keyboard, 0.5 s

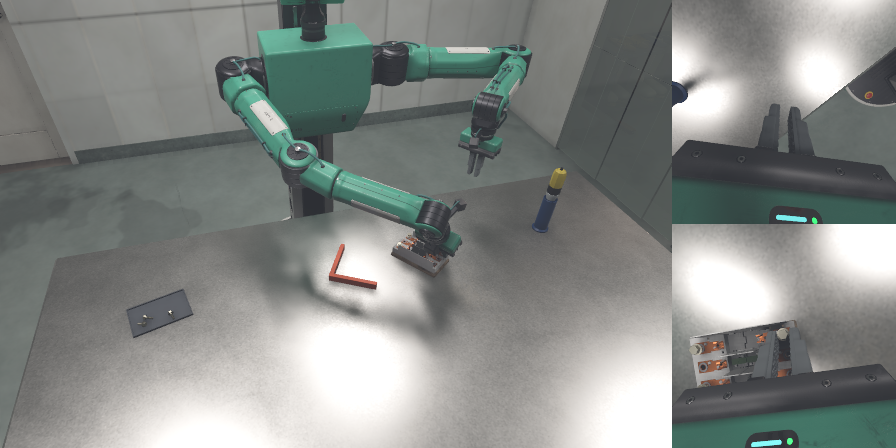R 287 894 923, 29 88 38, 77 2 -64, 14. L 410 791 1162, 0 100 0, -77 -1 64, 11. Base. Camera 943, 0 65 76, 100 1 0

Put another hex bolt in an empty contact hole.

R> f2 w1 x5
